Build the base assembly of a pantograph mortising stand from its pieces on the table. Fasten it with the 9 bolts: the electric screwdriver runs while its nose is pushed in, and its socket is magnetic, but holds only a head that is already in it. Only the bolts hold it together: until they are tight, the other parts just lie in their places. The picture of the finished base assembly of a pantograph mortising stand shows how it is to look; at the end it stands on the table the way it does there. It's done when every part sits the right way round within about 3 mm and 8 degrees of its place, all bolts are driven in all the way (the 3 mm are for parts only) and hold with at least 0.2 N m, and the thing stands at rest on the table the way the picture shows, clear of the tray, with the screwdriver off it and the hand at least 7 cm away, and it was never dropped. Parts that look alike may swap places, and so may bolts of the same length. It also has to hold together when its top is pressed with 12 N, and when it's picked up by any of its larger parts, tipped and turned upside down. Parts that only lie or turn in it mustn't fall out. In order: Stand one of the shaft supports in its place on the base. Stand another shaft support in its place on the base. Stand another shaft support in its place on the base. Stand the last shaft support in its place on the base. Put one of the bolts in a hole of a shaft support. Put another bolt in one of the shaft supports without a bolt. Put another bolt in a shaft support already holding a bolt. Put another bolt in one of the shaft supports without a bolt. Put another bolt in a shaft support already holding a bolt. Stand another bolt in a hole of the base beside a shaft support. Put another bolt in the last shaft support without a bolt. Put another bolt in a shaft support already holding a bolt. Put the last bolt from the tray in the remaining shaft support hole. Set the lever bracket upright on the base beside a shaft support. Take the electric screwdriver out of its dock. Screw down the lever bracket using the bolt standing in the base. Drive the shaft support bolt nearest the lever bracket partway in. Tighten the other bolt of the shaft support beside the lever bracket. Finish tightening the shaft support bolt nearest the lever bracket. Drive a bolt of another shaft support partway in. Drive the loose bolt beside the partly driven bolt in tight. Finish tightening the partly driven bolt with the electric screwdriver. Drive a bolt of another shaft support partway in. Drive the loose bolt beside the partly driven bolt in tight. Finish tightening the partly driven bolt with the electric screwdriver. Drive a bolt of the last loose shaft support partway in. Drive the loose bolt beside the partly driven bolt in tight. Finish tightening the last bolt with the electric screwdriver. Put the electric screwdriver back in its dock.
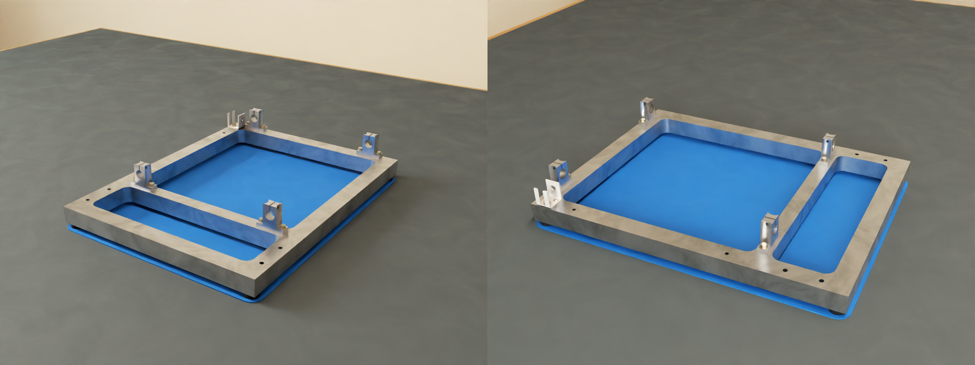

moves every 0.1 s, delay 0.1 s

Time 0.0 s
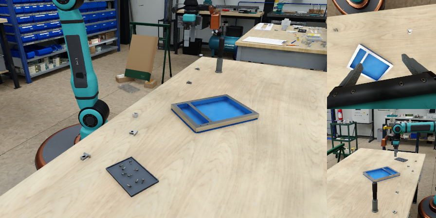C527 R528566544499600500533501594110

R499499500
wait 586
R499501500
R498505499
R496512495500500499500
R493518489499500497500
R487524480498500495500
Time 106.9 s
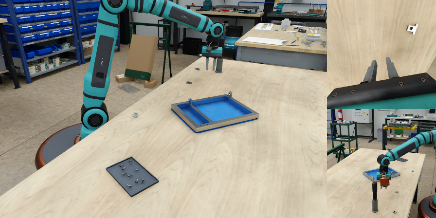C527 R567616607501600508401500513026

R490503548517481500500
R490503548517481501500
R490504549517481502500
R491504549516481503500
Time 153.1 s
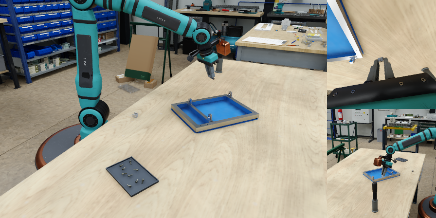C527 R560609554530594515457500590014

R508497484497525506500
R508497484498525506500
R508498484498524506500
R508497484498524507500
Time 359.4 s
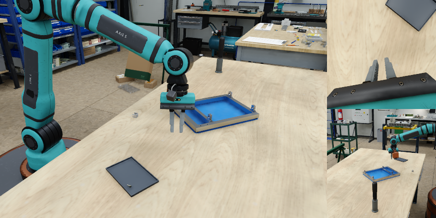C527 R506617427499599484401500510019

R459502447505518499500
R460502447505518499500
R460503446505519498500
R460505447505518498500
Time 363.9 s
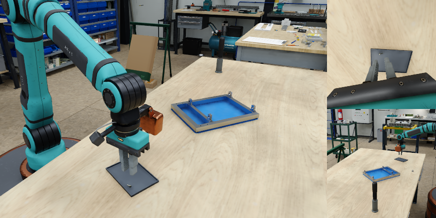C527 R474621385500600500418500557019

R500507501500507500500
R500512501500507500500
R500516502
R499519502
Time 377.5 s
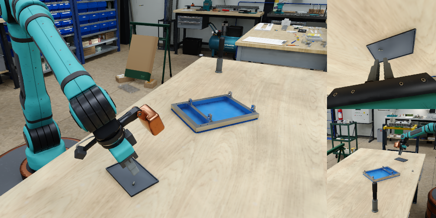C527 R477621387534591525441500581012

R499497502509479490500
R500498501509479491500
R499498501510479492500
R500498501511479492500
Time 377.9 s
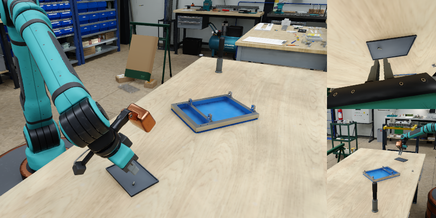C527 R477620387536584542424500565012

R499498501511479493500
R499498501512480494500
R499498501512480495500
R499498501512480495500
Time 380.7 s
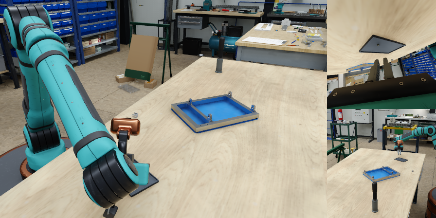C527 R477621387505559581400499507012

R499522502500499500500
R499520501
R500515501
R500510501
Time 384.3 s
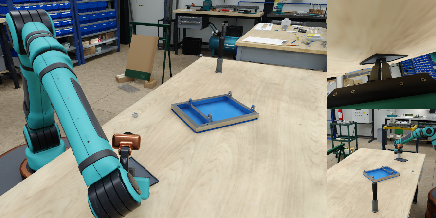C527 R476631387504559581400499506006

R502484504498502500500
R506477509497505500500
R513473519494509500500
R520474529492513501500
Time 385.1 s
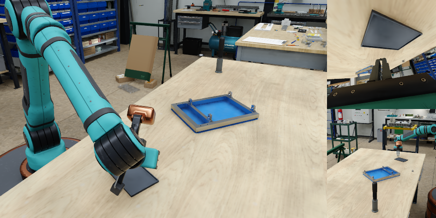C527 R487619401520570569404498529006

R531489544488522504500
R531490544488522504500
R531491544489522505500
R531492544489522505500
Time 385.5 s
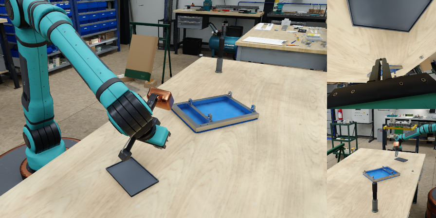C527 R497616415530579553414499551006

R531493544490522506500
R532494545490522507500
R532494545491522508500
R532493545491522508500
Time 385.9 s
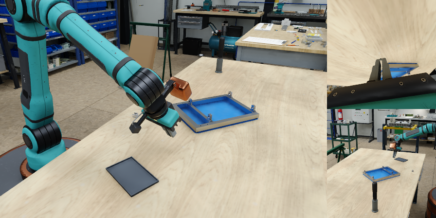C527 R506615427534586538427499569006

R532493544492521508500
R532494543492521509500
R533495543493521509500
R533496543494521510500
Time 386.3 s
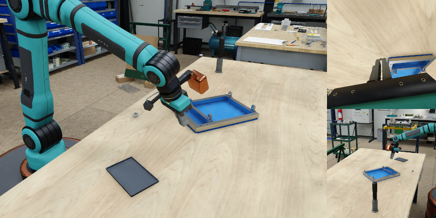C527 R518613443531593519448499586006

R533496544495521510500
R532496544495521510500
R532496544496522511500
R532497544496522511500
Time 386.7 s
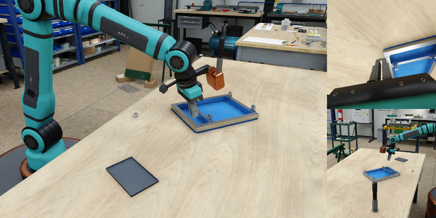C527 R529612457523597507470500595006

R532497543497521511500
R532497544498521511500
R531498543499521511500
R531500543500521512500
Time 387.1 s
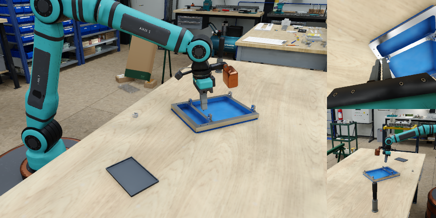C527 R539612469512599501491501600006

R531500543501521512500
R530499544501521512500
R530498544502521512500
R530498544503521512500
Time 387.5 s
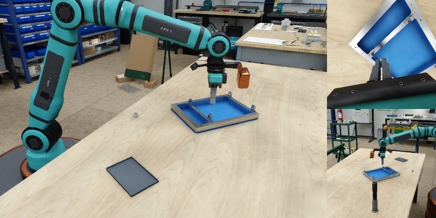C527 R550612485497600500518501598006

R531499543504521512500
R531500542504522512500
R531501542505522511500
R530501542506521511500
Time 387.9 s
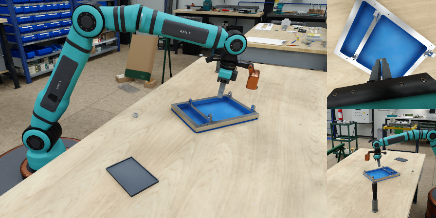C527 R559612497486599505539501592006

R530502543507521510500
R530502543507521510500
R530503543508521510500
R530504542508521510500
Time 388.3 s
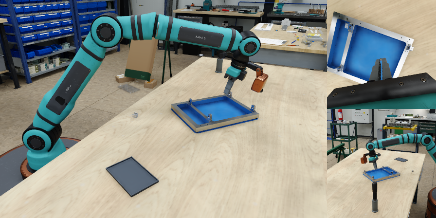C527 R570613511477596516560501580006

R528506540508520509500
R526508537508519507500
R520514528507514505500
R513520519505510503500
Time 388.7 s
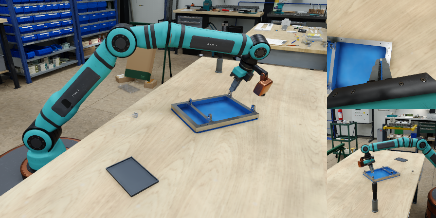C527 R580616525473591531577501564006

R506522510
R502519504
R500511500
R499505499
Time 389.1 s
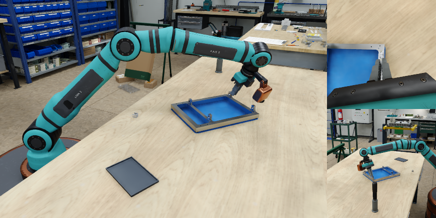C527 R582623528473590534580501560006

hold
hold
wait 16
R499498501
hold
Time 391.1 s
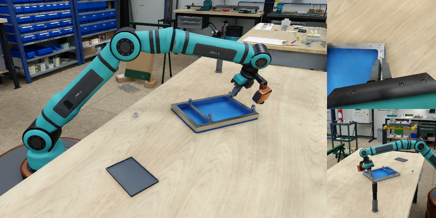C527 R582624528473590534580501560006

R499499501
hold
R499500500
R499500500
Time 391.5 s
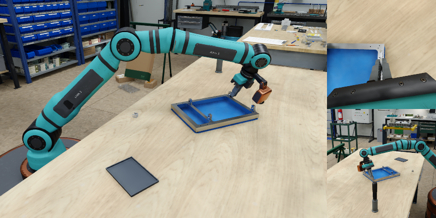C527 R582624528473590534580501560006

R499500500
R499500500
hold
R499500499
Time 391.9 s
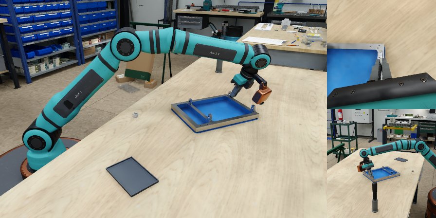C527 R582625528473590534580501560006

hold
R499500500
R498500500
R498500500
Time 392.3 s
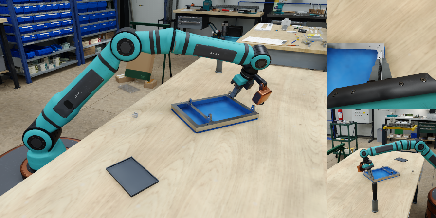C527 R582625528473590534580501560006

R498501499
R499501499
R499501499
hold
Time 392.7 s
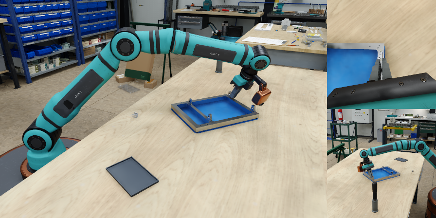C527 R582626528473590534580501560006

R499500499
hold
hold
hold
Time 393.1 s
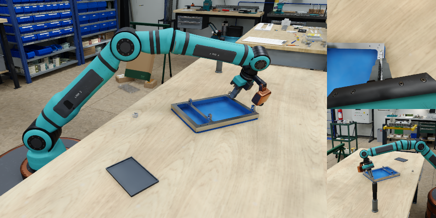C527 R582626528473590534580501560006

hold
hold
R499498500500500500514
R499498500500500500504
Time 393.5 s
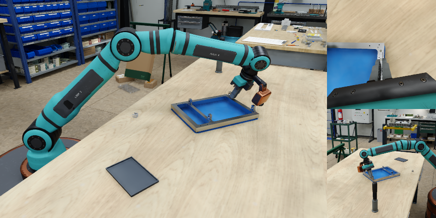C527 R582626528473590534580501560006

hold
hold
hold
hold
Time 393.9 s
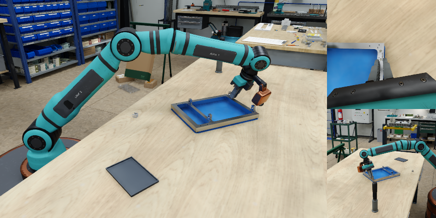C527 R582626528473590534580501560010

hold
hold
hold
hold
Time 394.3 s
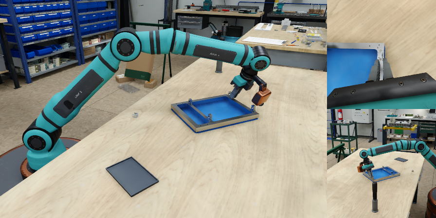C527 R582626528473590534580501560010

hold
hold
hold
hold
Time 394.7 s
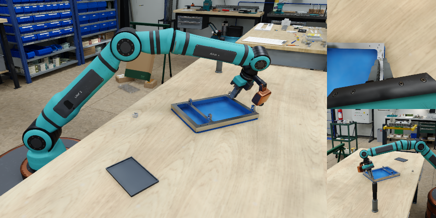C527 R582626528473590534580501560010

hold
hold
hold
hold
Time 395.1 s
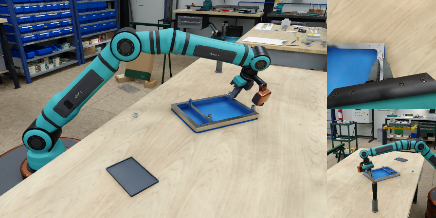C527 R582626528473590534580501560010

hold
hold
hold
hold
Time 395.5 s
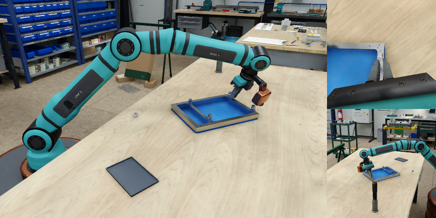C527 R582626528473590534580501560010

hold
hold
hold
hold
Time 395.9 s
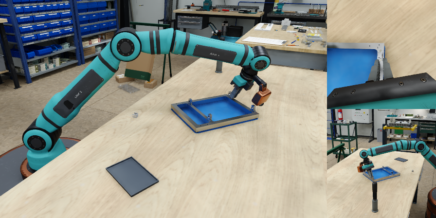C527 R582626528473590534580501560010

hold
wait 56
R499497500
R499491500
R499482500
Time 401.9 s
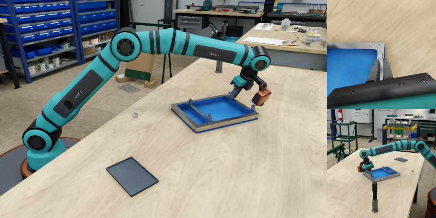C527 R582626528473590534580501560010

R499469500
R499461500
R499461500
R499468500
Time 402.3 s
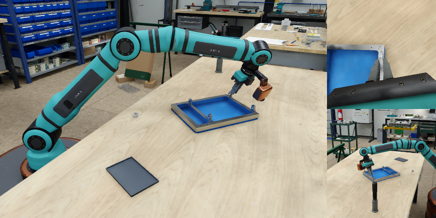C527 R582619528473590534580501560010

R499480500
hold
hold
hold
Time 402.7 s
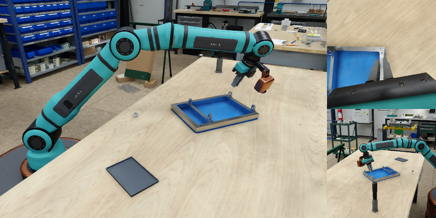C527 R582611528473590534580501560010

hold
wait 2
B496494500
B488483500
B479471500
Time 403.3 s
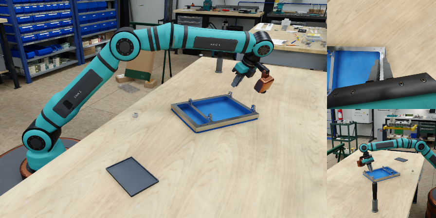C527 R580612527473590534580501560010

B472461499
B467454499
B465451499
B466452500
